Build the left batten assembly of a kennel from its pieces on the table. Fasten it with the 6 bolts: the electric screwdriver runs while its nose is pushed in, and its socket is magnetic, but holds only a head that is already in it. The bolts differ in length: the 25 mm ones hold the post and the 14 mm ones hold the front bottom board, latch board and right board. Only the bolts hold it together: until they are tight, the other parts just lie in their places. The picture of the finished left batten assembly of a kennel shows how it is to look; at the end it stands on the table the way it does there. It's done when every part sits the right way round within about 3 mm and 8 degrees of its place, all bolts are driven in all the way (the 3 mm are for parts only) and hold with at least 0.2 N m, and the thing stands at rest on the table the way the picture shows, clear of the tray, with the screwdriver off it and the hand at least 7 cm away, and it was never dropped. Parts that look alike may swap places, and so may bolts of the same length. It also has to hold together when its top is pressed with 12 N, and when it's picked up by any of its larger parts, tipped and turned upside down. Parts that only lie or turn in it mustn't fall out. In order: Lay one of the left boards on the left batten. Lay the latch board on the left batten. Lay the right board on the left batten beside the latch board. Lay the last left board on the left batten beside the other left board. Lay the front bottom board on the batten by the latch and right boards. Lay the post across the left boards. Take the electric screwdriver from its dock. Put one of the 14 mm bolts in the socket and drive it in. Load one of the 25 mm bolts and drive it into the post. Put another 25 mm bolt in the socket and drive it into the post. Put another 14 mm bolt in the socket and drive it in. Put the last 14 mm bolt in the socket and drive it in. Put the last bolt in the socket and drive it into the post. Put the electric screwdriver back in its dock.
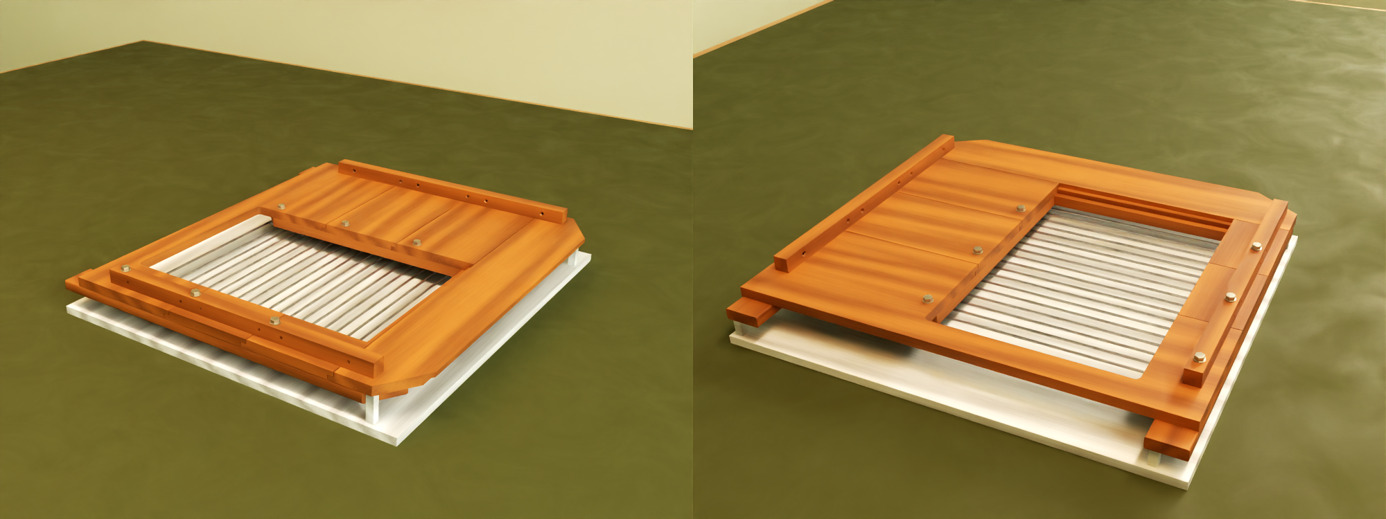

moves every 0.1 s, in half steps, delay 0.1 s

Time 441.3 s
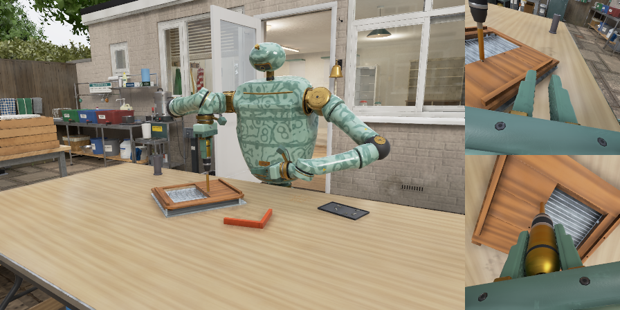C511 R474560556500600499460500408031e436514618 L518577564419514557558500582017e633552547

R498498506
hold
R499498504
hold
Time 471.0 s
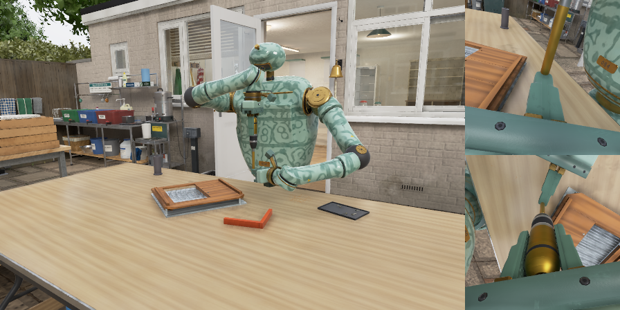C511 R519539564499600500460500409030e459502600 L518577564450509586587500550000e613560543

hold
hold
R501498502
hold
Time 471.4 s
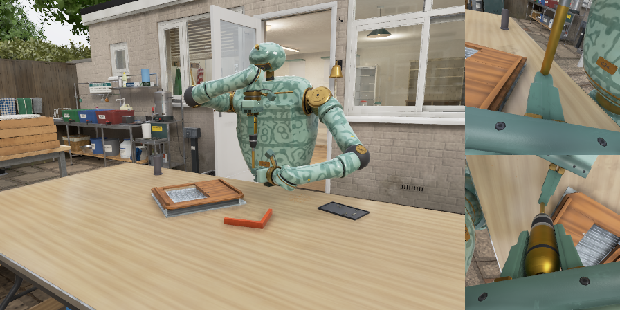C511 R519539564499600500460500409030e459502600 L518577564450508586587500550000e613560543

hold
hold
hold
hold
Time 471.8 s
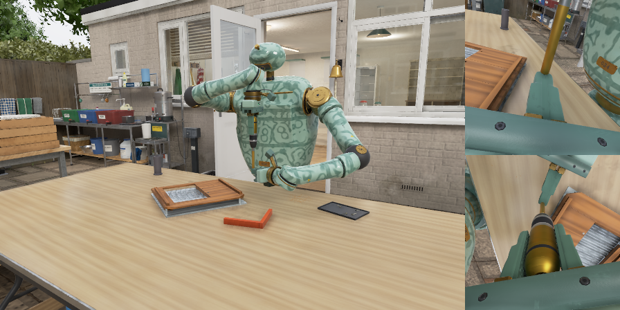C511 R519539565499600500460500409030e459502600 L518577564450508586587500550000e613560543

hold
hold
hold
hold
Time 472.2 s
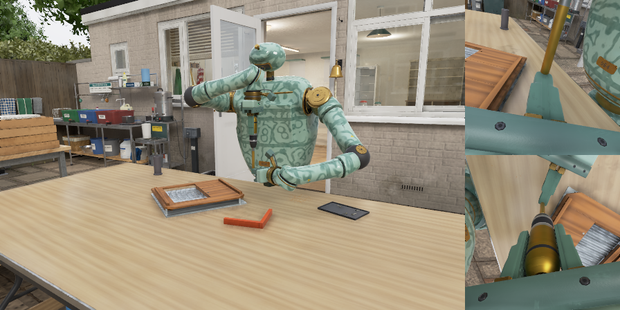C511 R519539565499600500460499409030e459502600 L518577564450508586587500550000e613560543

L502500501500500500518
hold
hold
L499498502
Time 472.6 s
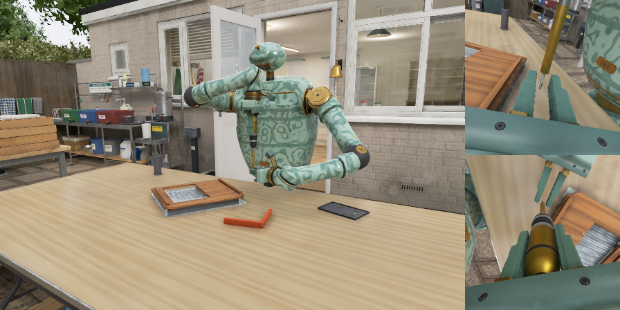C511 R519539565499600500460500409030e459502600 L518577564450508586587500550018e613560543

R499494502
R499486502
R498476501
R494466500
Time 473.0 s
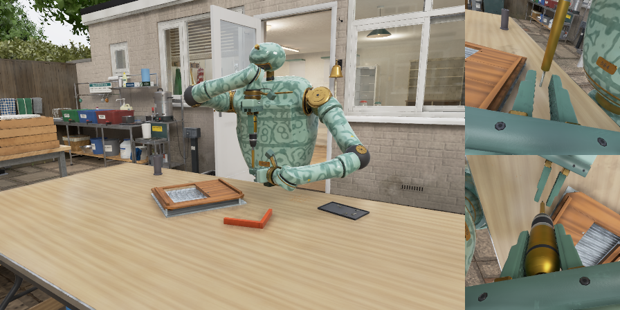C511 R519537565499600500460500409030e459500600 L518577564450508586587500550018e613560543

R481464495
R462468489
R440482483
R423496478
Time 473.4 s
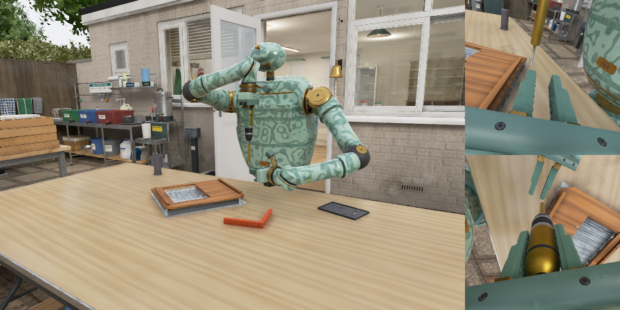C511 R512531562499600500460500409030e455496603 L518577564450508586587500550018e613560543

R412508475
R408512472
R406514473
R404514473
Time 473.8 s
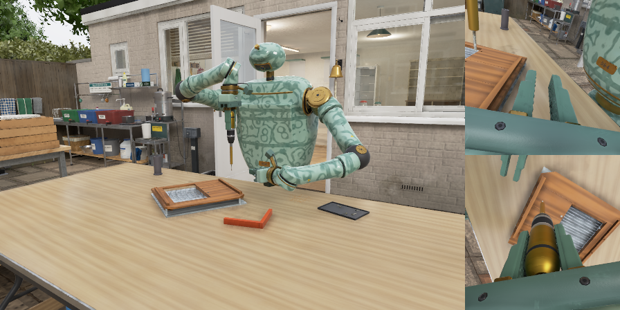C511 R492534556500600500460500408030e446496609 L518577564450508586587500550018e613560543

R404512473
R402510472
R404510473
R406512473
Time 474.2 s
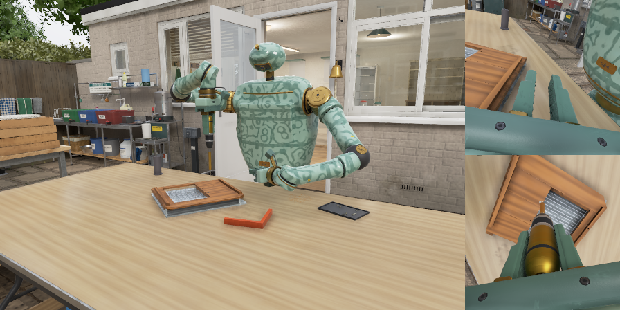C511 R472537550500600500460500408030e441496614 L518577564450508586587500550018e613560543

R406512471
R406512471
R406514471
R406514471
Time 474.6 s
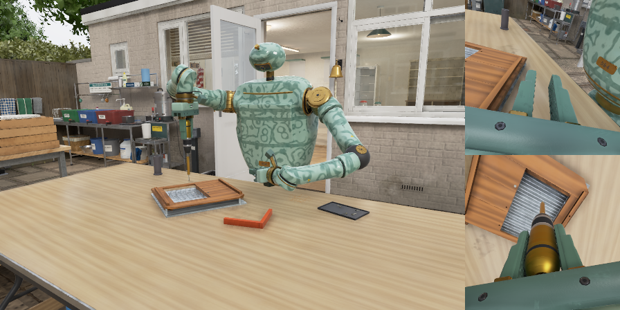C511 R452541543500600500460500409030e440497614 L518577564450508586587500550018e613560543

R414516473
R425522479
R442528484
R462530489
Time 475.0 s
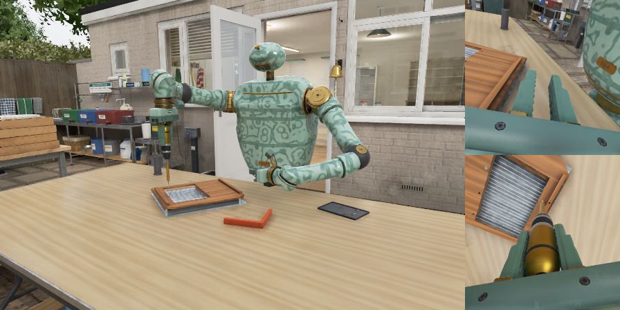C511 R436546539500600500460500409030e444499610 L518577564450508586587500550018e613560543

R479526492
R495520496
R502512501
R502504501
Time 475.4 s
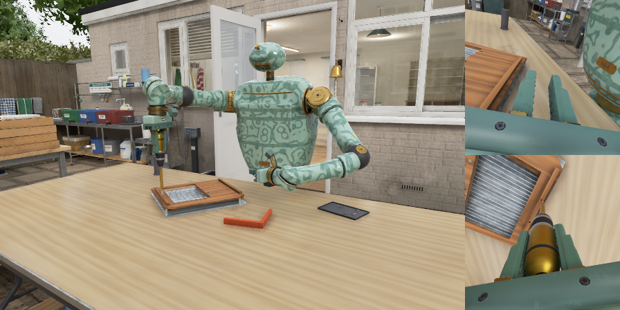C511 R433551537499600500460500408030e445502609 L518577564450508586587500550018e613560543

hold
hold
hold
hold
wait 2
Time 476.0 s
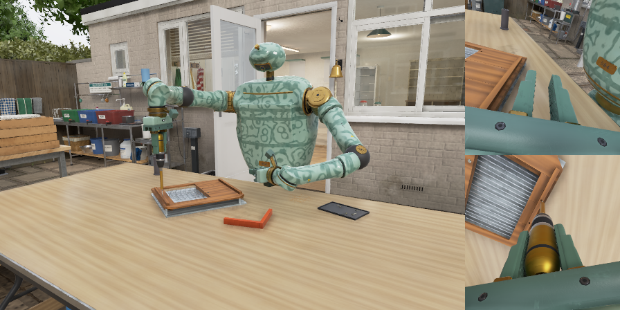C511 R433551537499600500460500409030e445502608 L518577564450508586587500550018e613560543

hold
hold
hold
hold
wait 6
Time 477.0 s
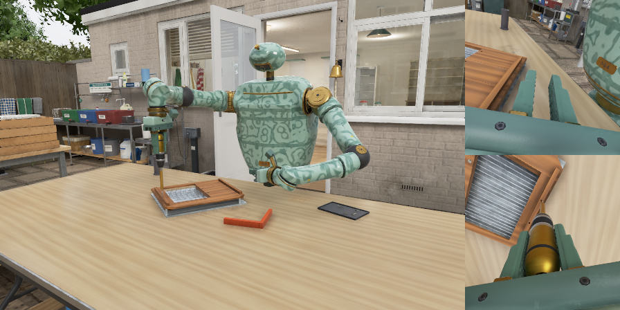C511 R433551537499600500460500409030e445502608 L518577564450508586587500550018e613560543

hold
hold
hold
hold
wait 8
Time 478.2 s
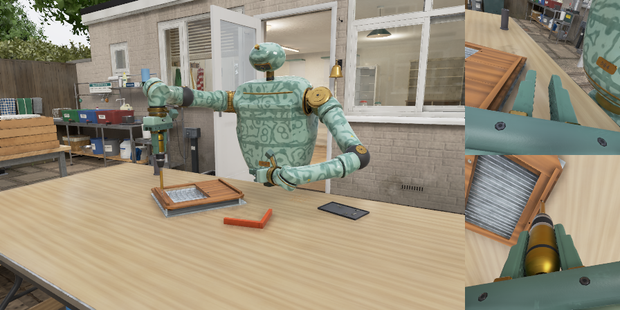C511 R433551537499600500460500409030e445502608 L518577564450508586587500550018e613560543

R501498502
R503500505
R503502505
R501502502
R501502502
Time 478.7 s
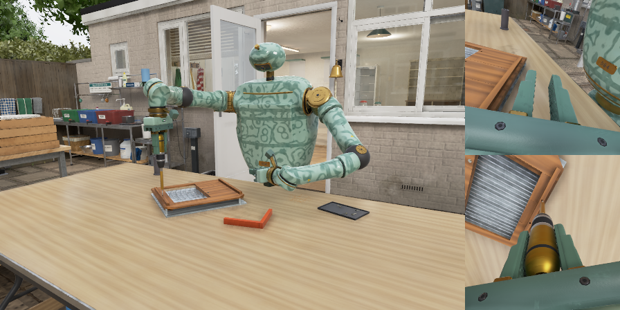C511 R433552538499600500460499409030e444503609 L518577564450508586587500550018e613560543

R503504503
R501504502
R501504502
R501504502
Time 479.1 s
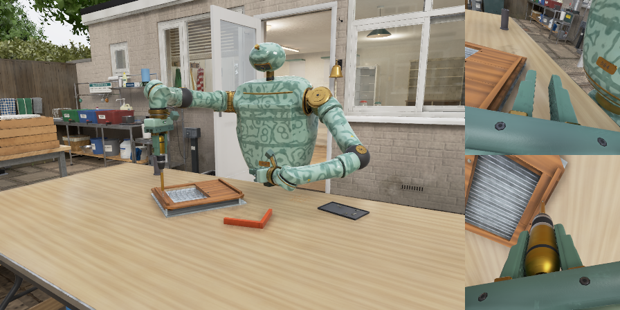C511 R433553538499600500460499409030e444503609 L518577564450508586587500550018e613560543

R501506502
R501506502
R501504502
R499502502
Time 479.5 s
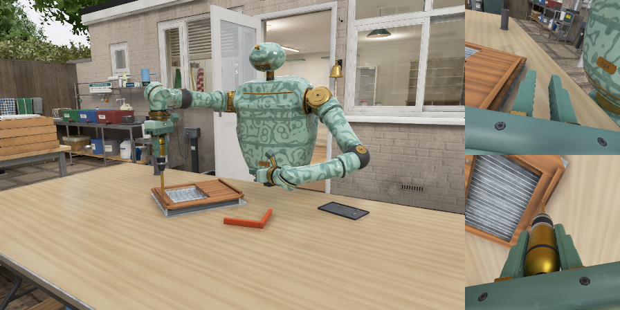C511 R434555538499600500460499409030e443504610 L518577564450508586587500550018e613560543

R499502502
R502504501
R502502501
R501502502
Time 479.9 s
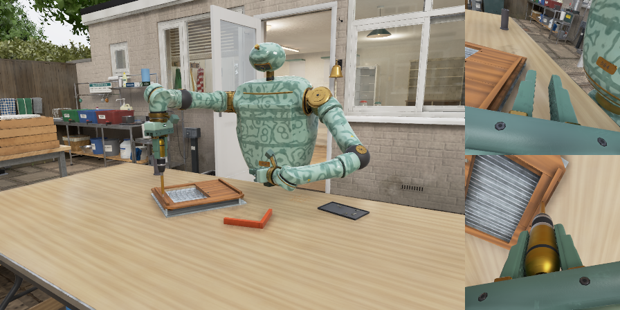C511 R434556538499600500460499409030e443505610 L518577564450508586587500550018e613560543

R499502502
R499502502
R501502502
hold
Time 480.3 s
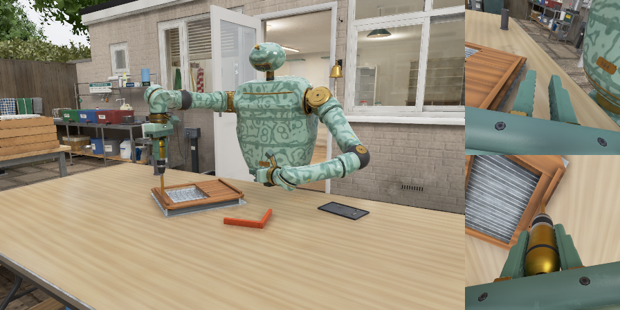C511 R433557538499600500460499409030e443506610 L518577564450508586587500550018e613560543

R500496500
R500496500
hold
hold
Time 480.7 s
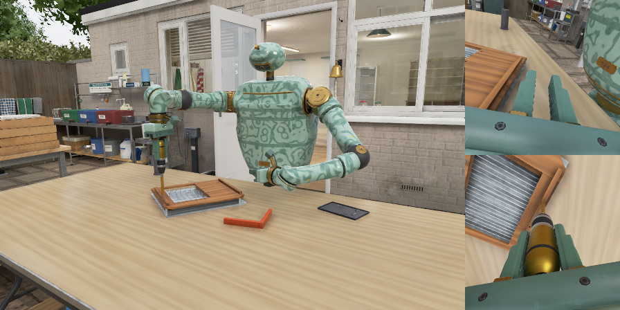C511 R433557538499600500460500409030e443505610 L518577564450508586587500550018e613560543

hold
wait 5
R501498502
hold
hold
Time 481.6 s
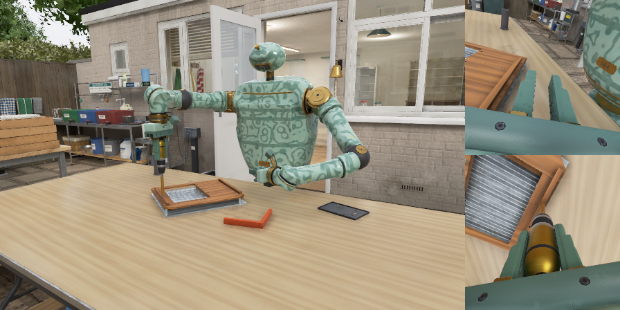C511 R433557538499600500460499409030e443505610 L518577564450508586587500550018e613560543

R500498500
hold
R502498499
R503498497
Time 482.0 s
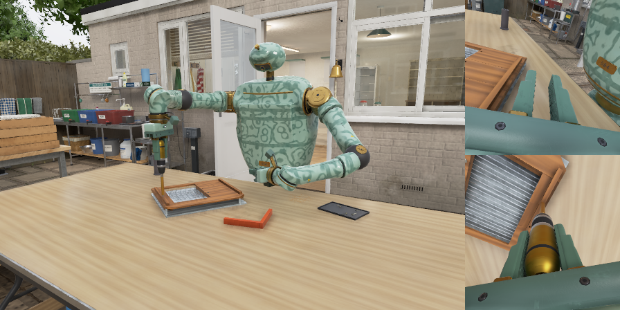C511 R433557538499600500459500409030e444505609 L518577564450508586587500550018e613560543

R501498496
hold
R501496502500500500500
R501496504
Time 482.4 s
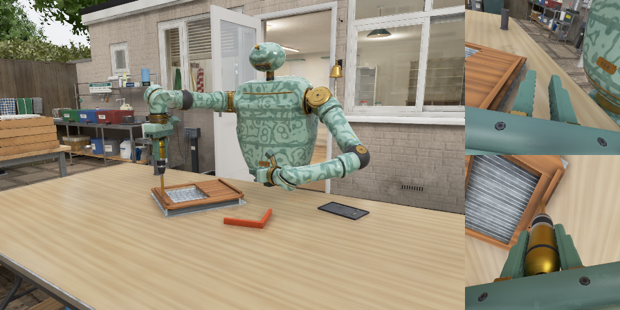C511 R434557537499600500460500409030e445505609 L518577564450508586587500550018e613560543

hold
hold
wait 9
R501500502
R499506502
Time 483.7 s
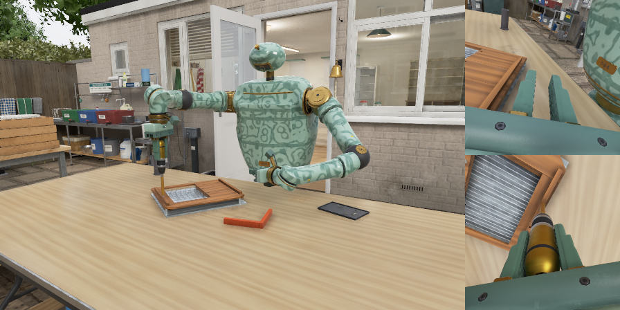C511 R434557538499600500460500409030e444506609 L518577564450508586587500550018e613560543

R499512502
R499518502
hold
hold
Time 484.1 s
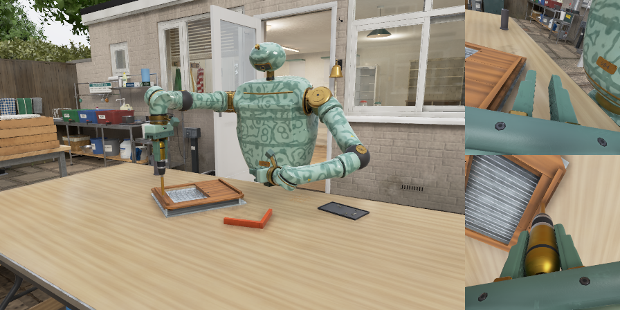C511 R434558538499600500460499409030e444506609 L518577565450508586587500550018e613560543

hold
hold
hold
hold
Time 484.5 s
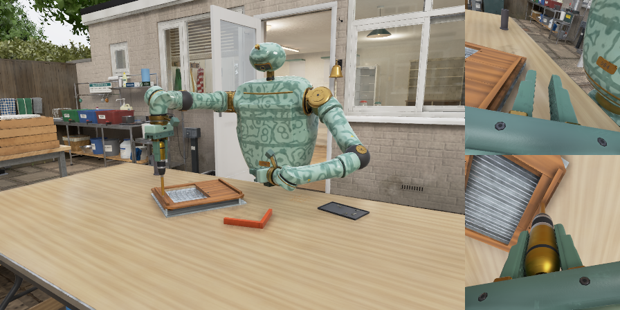C511 R434558538499600500460499409030e444506609 L518577565450508586587500550018e613560543

hold
hold
hold
hold
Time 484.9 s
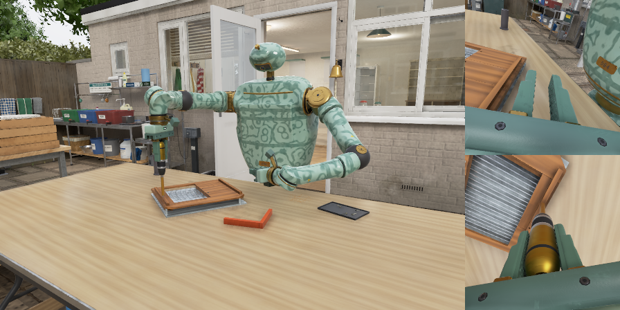C511 R433558538499600500460499409030e444506609 L518577565450508586587500550018e613560543

hold
hold
hold
hold
